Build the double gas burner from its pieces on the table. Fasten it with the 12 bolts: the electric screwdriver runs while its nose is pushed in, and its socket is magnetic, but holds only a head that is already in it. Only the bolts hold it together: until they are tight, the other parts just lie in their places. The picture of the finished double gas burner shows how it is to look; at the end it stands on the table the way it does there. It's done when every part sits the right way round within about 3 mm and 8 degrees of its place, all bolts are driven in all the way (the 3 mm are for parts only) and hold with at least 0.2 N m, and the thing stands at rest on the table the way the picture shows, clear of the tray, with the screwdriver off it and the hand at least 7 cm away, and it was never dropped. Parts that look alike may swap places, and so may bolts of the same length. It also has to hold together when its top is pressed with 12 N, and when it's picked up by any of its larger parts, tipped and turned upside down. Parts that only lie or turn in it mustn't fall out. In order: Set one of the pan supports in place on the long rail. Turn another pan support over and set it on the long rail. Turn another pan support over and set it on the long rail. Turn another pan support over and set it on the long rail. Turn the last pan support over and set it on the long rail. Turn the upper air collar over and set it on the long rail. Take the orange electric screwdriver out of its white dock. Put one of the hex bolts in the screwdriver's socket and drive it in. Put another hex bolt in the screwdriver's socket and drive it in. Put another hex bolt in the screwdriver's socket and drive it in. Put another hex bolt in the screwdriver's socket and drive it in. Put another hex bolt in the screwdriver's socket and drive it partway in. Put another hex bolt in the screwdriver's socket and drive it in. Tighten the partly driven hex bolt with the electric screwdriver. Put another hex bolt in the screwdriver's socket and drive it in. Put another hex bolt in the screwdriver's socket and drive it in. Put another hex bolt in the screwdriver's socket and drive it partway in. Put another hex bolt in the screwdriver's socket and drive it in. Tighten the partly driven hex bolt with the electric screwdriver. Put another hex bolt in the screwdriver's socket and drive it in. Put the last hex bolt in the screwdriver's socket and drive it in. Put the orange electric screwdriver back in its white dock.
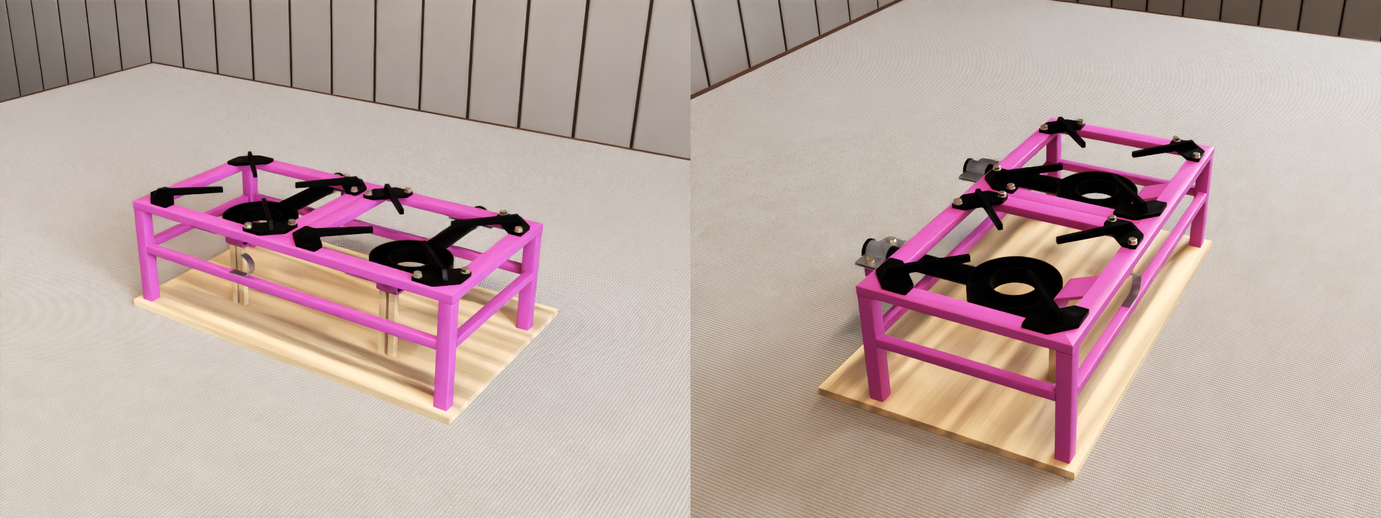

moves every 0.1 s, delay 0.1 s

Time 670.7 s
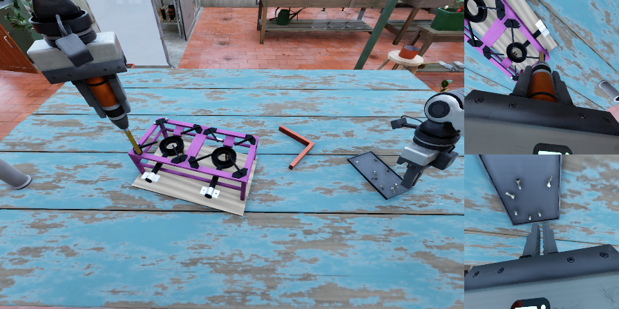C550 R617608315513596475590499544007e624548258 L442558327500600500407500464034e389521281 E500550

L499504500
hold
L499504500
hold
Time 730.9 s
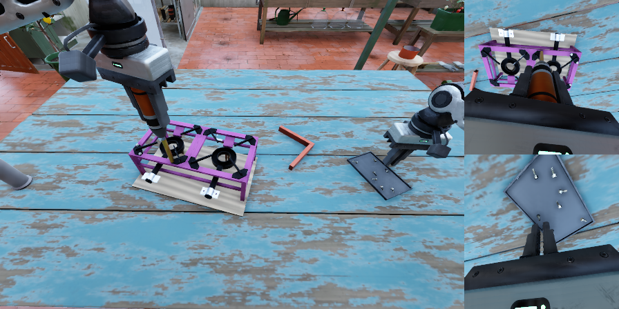C550 R616609334501600500401501510007e620552262 L464558321501600500409501542034e399520291 E500550

hold
hold
hold
hold
hold
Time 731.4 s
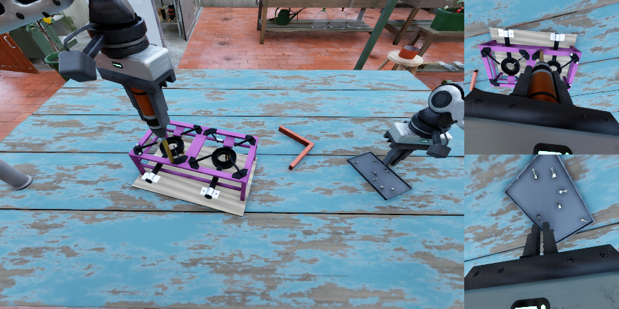C550 R616609334501600500401501510007e620552262 L464558321501600500409501542034e399520291 E500550

hold
hold
hold
hold
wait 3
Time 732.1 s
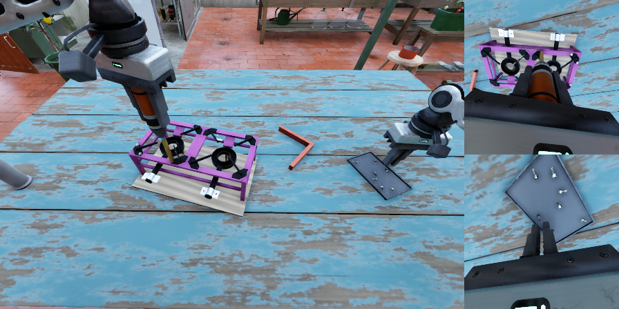C550 R616609334501600500401501510007e620552262 L464558321501600500409501542034e399520291 E500550

hold
hold
hold
hold
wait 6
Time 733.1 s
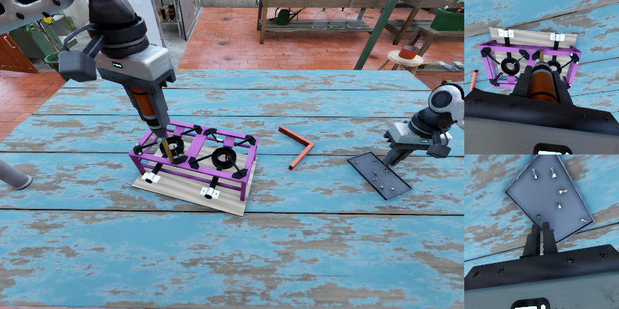C550 R616609334501600500401501510007e620552262 L464558321501600500409501542034e399520291 E500550

hold
hold
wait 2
R500501499499500499504
R501503497499501497500 L500500500
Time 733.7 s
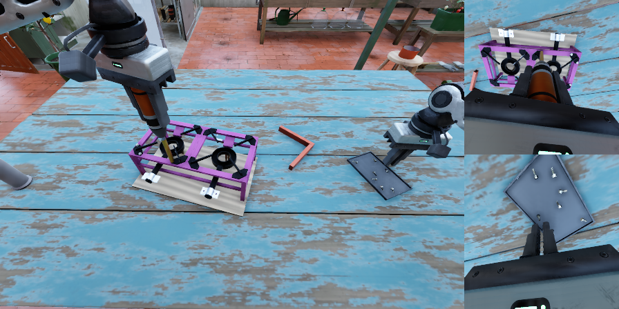C550 R616609334501600500401501510007e620552262 L464558321501600500409501542034e399520291 E500550

R501505495499501494500 L500497500
R501508492499501490500 L500493500
R500509492499501490500 L500489500
R500508494500501493500 L500483501
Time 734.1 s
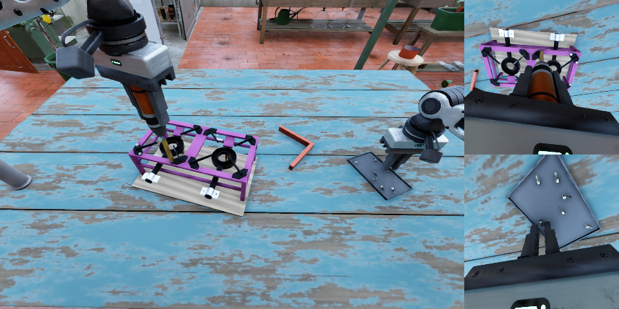C550 R616611331512599498401512511011e621552261 L464556320501600500409501542034e400520291 E500550

R501508497 L501483501
R500506499500500499500 L501486502
R500504500 L500490501
L500495500
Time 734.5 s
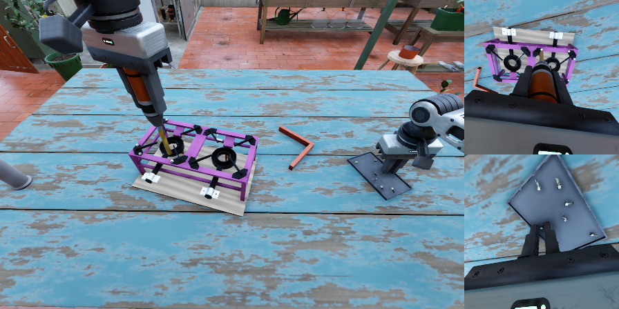C550 R616614330517599498402517512011e621553261 L464550321501600500409500542034e401517292 E500550

R500501500500500500496
L501499500
R501501500
hold
hold
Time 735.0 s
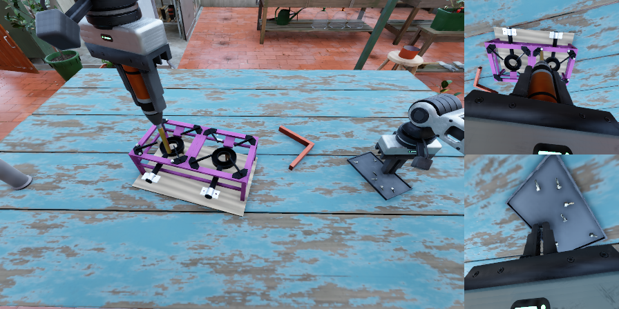C550 R616614330516599498402517512007e621553261 L464550321501600500409500542034e401516292 E500550

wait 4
Re496512499 Le506524508
hold
hold
R500500500
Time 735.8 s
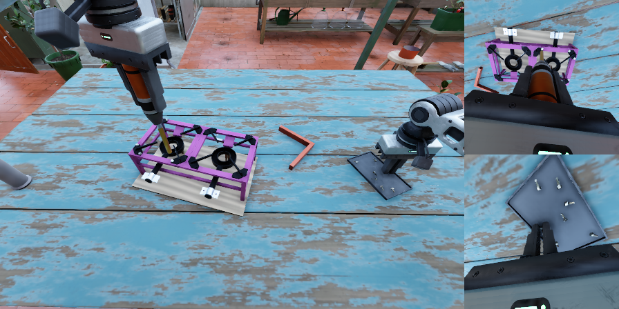C550 R616614330516599498402516512007e620556260 L464550321501600500409501542034e403522294 E500550

R500499500
R500497500
R499495499 L500499500
R498494498
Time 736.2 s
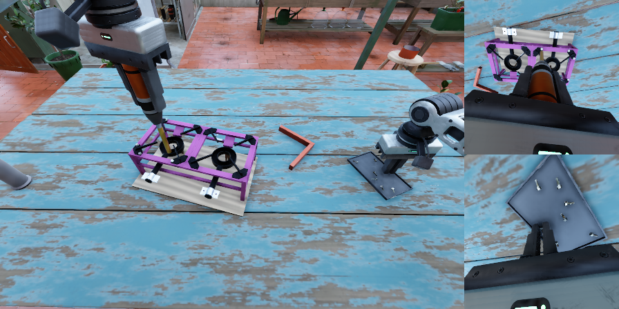C550 R616614330517599498402517512007e620556260 L464550321501600500409500542034e403522294 E500550

R494496496
R492499495
R494503496
R497505498
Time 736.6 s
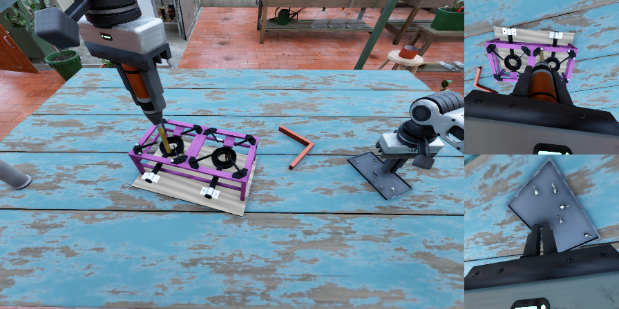C550 R614612329517599498402517512007e620555259 L464550321501600500409501542034e403522294 E500550

R499505499
R500504499
R500502500
R500501500500500500506
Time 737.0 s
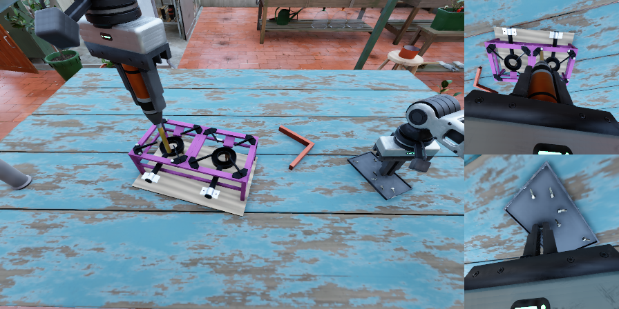C550 R613614328517599498402517512007e620556259 L464550321501600500409501542034e403522294 E500550

hold
hold
hold
hold
